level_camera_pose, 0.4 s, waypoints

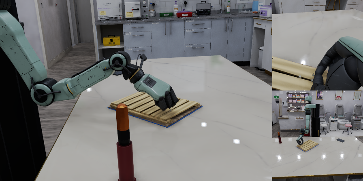R 108 404 994, 36 88 30, 68 -3 -73, 0, tips 22 48 128, 25 63 130, 8 53 80, -13 50 72. Base. Camera 445, -2 32 95, 100 5 0
R527601498536588530568497427000t500500500i500500500m500500500r500500500 B500500500

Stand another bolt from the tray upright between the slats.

R527601498536588530568498427001t499502499i501499499m500500501r500500501
